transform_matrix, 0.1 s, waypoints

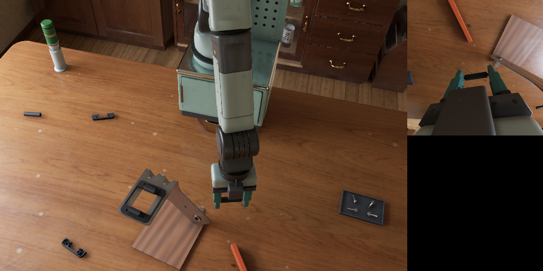R 400 101 141, 0 1 -100, 33 -94 -1, 57. Camera 923 170 1002, -62 -16 -77, -26 96 1
matrix: 0.944 0.331 -0.001 0.400 0.331 -0.944 0.008 0.101 0.001 -0.008 -1.000 0.141; gripper: 0.057

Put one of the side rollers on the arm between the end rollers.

matrix: 0.896 0.444 -0.003 0.412 0.444 -0.896 0.007 0.081 0.001 -0.007 -1.000 0.155; gripper: 0.049
